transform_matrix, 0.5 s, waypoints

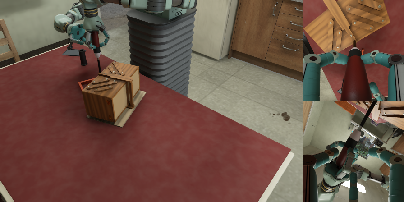R 561 -3 333, 1 99 -10, -100 1 0, 70, tips 0 -43 147, 37 22 146, -38 22 147. L 572 73 324, 0 3 -100, 94 34 1, 25, tips 0 23 131, 18 -9 131, -17 -8 131. Base. Camera 1199 1000 835, -58 -54 -61, -67 74 -1
right matrix: 0.004 -1.000 0.007 0.561 -0.104 0.007 0.995 -0.003 -0.995 -0.004 -0.104 0.333; gripper: 0.070; thumb: 0.000 -0.043 0.147; index: 0.037 0.022 0.146; middle: -0.038 0.022 0.147
left matrix: -0.337 0.942 -0.001 0.572 0.941 0.336 0.027 0.073 0.026 0.008 -1.000 0.324; gripper: 0.025; thumb: 0.000 0.023 0.131; index: 0.018 -0.009 0.131; middle: -0.017 -0.008 0.131
base: 0.000 0.000 0.000

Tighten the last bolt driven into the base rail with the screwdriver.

right matrix: -0.002 -1.000 0.008 0.561 -0.099 0.008 0.995 0.025 -0.995 0.001 -0.099 0.322; gripper: 0.071; index: 0.038 0.022 0.147; middle: -0.038 0.022 0.146
left matrix: -0.334 0.943 -0.003 0.571 0.942 0.333 0.025 0.073 0.025 0.005 -1.000 0.321; gripper: 0.011; thumb: 0.000 0.007 0.120; index: 0.000 0.005 0.115; middle: -0.002 0.000 0.120
